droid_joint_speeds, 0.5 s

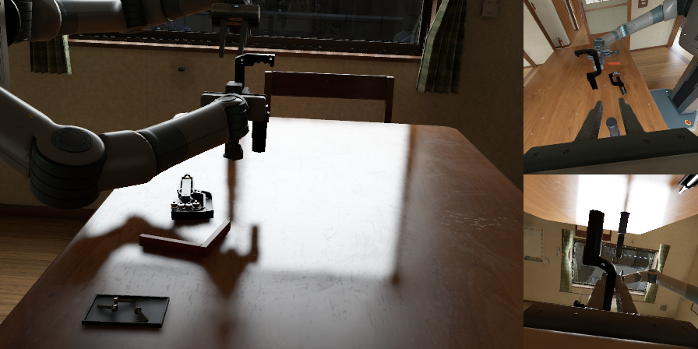R joints 66 27 -72 89 -30 33 -80, 645 116 227, 0 100 0, -100 0 0, 20. L joints 84 66 -67 80 -44 89 -69, 602 369 285, 0 -80 -59, -100 0 0, 38. Torso joints 605. Base. Camera 748 -1251 490, -3 95 -31, 100 5 4

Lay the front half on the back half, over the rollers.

[0.16, 0.14, -0.27, 0.30, -0.14, -0.50, 0.26, 1.00, 0.00, 0.00, 0.00, 0.00, 0.00, 0.00, 0.00, 0.70, 0.000, 0.000, 0.000, 0.000]
